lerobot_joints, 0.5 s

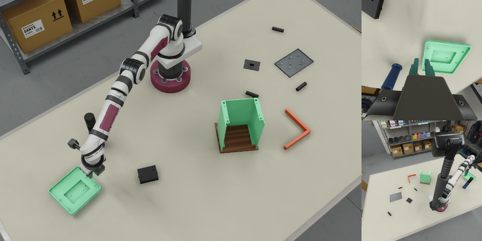R joints 60 70 36 -42 95 -96, 227 -503 841, -24 -4 -97, 19 -98 0, 16. Camera 899 -643 2135, -43 33 -84, 61 79 0
{"j1.pos": 59.9, "j2.pos": 69.7, "j3.pos": 36.5, "j4.pos": -41.7, "j5.pos": 94.5, "j6.pos": -96.2, "grip.pos": 20}

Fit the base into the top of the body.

{"j1.pos": 60.4, "j2.pos": 74.5, "j3.pos": 30.7, "j4.pos": -42.1, "j5.pos": 94.9, "j6.pos": -96.3, "grip.pos": 20}
